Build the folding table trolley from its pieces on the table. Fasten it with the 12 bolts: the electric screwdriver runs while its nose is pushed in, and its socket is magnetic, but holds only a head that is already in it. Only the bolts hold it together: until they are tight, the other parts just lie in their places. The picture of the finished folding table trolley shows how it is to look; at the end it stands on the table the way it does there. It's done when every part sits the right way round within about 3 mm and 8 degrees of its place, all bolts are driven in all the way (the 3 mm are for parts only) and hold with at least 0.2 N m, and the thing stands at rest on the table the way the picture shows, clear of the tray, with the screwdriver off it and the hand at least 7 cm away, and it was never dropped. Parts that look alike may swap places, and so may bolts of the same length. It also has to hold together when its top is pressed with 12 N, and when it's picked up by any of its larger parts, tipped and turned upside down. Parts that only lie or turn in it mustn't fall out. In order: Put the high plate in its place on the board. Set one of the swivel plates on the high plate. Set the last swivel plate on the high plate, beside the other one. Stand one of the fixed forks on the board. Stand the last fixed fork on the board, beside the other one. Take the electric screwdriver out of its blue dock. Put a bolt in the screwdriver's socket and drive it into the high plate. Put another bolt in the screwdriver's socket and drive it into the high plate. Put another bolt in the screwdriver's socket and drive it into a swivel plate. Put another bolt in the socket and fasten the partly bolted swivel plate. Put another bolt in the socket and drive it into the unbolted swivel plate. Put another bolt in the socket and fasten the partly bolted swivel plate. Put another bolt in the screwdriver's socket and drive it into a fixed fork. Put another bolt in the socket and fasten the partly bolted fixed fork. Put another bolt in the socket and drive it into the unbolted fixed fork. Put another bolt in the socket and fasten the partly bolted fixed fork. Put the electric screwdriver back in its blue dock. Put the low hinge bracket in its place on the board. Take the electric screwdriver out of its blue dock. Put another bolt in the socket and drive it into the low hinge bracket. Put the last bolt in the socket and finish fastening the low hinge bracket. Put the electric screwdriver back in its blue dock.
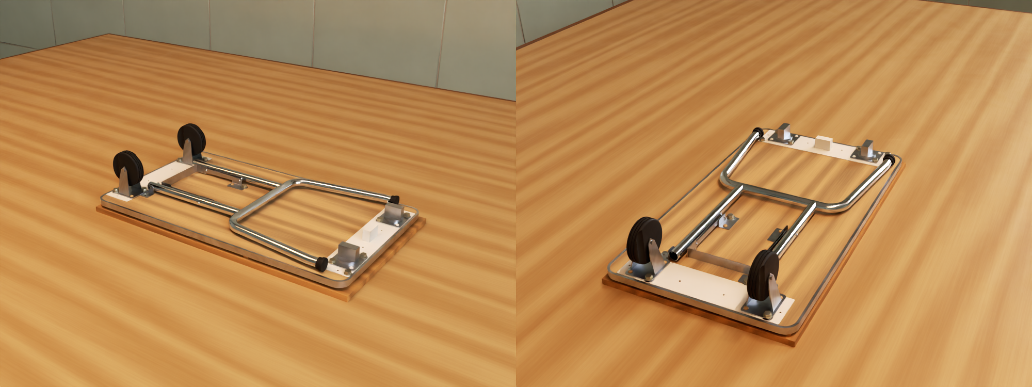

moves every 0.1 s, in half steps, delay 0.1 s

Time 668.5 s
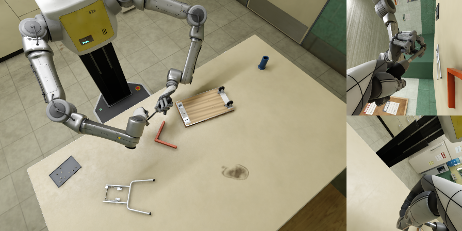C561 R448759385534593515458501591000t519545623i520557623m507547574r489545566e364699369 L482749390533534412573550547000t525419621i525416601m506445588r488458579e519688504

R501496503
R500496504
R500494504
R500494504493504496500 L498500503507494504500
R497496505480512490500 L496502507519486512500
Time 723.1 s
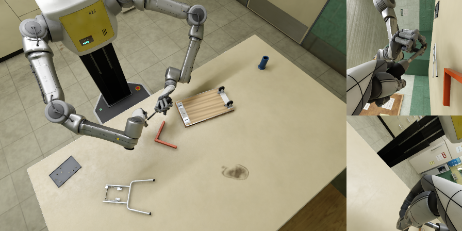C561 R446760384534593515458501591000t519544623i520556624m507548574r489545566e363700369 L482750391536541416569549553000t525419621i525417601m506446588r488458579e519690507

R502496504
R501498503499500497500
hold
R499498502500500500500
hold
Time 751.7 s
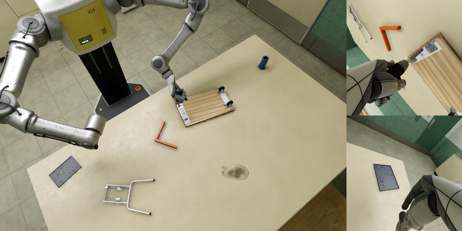C561 R378752346505600499400505494000t518540622i519562624m507547580r489543571e330664355 L508745416593533484531451581000t525419621i525417600m506446588r488459579e521664494

R410504452493450500500 L497500501
R411506453494450498500
R411508453494450498500e408482522
R413508451494450498500 Le500496493
R414508452497450498500
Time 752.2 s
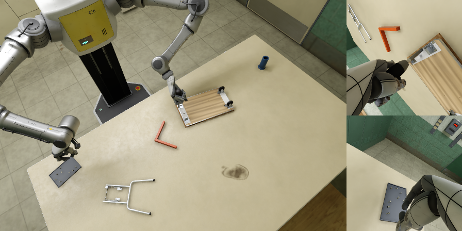C561 R354754332507600496414504448000t518540622i519562624m507547580r489543571e306656358 L508746416593533484531451581000t525419621i525417600m506446588r488459579e521665494

R416510453497450498500
R420520458498450499500
R431524463498452499500
R443528471498460499500e461494520
R456534479498468499500
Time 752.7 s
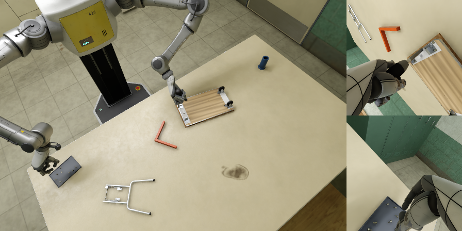C561 R333759320509600500447505416000t518540622i519562624m507547580r489543571e284652368 L508746416593533484531451581000t525419621i525417600m506446588r488459579e521664493

R473538487498478499500
R489536495
R498524499
hold
R501500503
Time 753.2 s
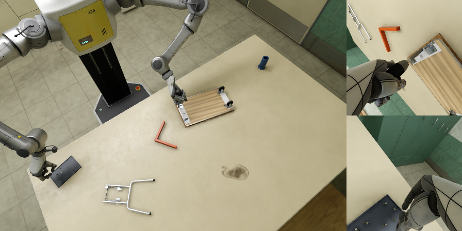C561 R328768317510600501458505409000t518540622i519562624m507547580r489543571e282654369 L508746416593533484531451581000t525419621i525417600m506446588r488459579e520664493

hold
hold
hold
hold
R501498503
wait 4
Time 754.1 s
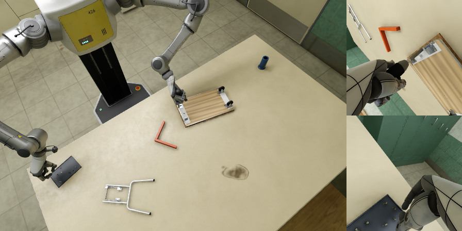C561 R329768317510600500458504409000t518540622i519562624m507547580r489543571e282654369 L508746416593533484531451581000t525419621i525417600m506446588r488459579e520664493

hold
hold
hold
hold
hold
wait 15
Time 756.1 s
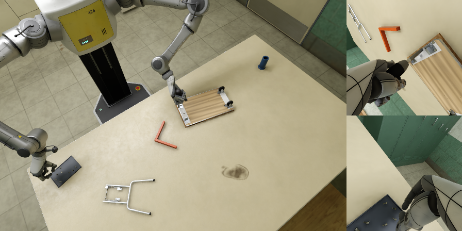C561 R329768317510600500458504409000t518540622i519562624m507547580r489543571e282654369 L508746416593533484531451581000t525419621i525417600m506446588r488459579e520664493

hold
hold
hold
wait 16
L501498506
L505500508
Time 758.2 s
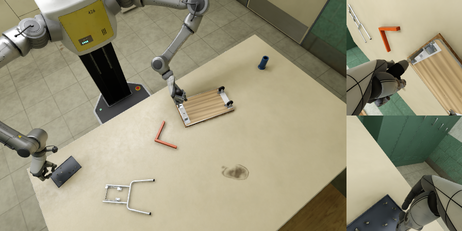C561 R329768317510600500458504409000t518540622i519562624m507547580r489543571e282654369 L508746416593533484531451581000t525419621i525417600m506446588r488459579e520664493

L505500508
L504500505
hold
L501500503
L499500502
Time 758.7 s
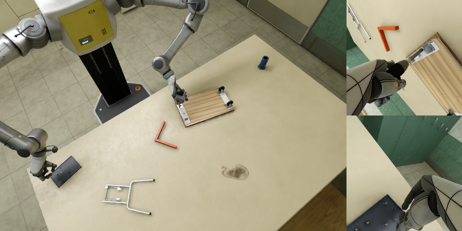C561 R329768317510600500458504409000t518540622i519562624m507547580r489543571e282654369 L509746417593533484531451581000t525419621i525417600m506446588r488459579e521664494

L499500502
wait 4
L501498503
L499498502
hold
L498498503
L500498504
L502498504
hold
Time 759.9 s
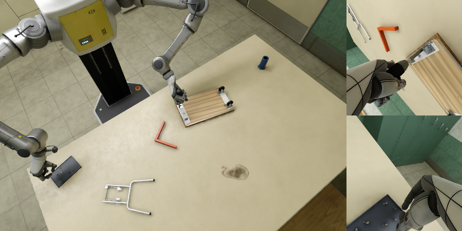C561 R329768317510600500458504409000t518540622i519562624m507547580r489543571e282654369 L509747417593533484531451581000t525419621i525417600m506446588r488459578e521664494

L498498503
hold
L501500503
hold
L501500503
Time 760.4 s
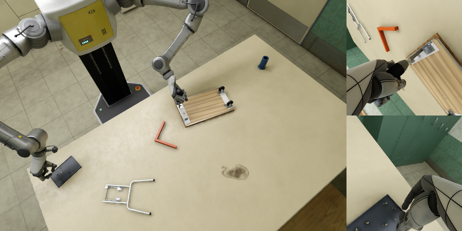C561 R329768317510600500458504409000t518540622i519562624m507547580r489543571e282654369 L509747417593533484531451581000t525419621i525417600m506446588r488459579e521664494

hold
hold
hold
hold
hold
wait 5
